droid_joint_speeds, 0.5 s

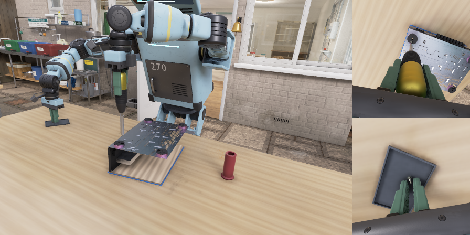R joints 88 73 -95 91 -98 62 18, 426 -501 15, 0 0 -100, 3 -100 0, 10. L joints 125 16 -97 65 -77 92 -26, 599 106 306, 1 0 -100, -96 -28 -1, 36. Torso joints 448. Base. Camera 1147 571 480, -84 -41 -35, -45 89 5

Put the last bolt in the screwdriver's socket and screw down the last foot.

[0.00, 0.00, 0.00, 0.00, 0.00, 0.00, 0.00, 1.00, 0.00, 0.00, 0.00, 0.00, 0.00, 0.00, 0.00, 1.00, 0.000, 0.000, 0.000, 0.000]
